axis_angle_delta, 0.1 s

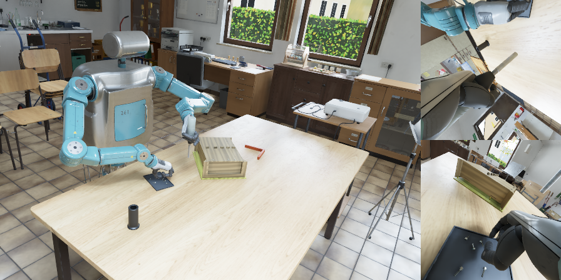R 389 -11 20, -15 20 -97, 59 80 7, 4, tips 17 33 107, 18 61 108, 6 44 74. L 554 48 261, 95 6 -29, 3 95 31, 0, tips 37 -66 101, 20 -34 73, 5 -34 71. Base. Camera 1308 -997 841, -51 76 -40, 80 59 10

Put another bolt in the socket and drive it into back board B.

right position: 0.0 0.0 0.0; rotation: 0.82 -0.56 0.12 0.1; thumb: 0.0 0.0 0.0; index: 0.0 0.0 0.0; middle: 0.0 0.0 0.0
left position: -0.4 -1.9 0.2; rotation: -0.37 0.93 -0.03 0.4; thumb: -0.2 -0.5 -0.2; index: 0.2 -0.9 -1.8; middle: 0.0 -0.8 -1.7
base: 0.0 0.0 0.0
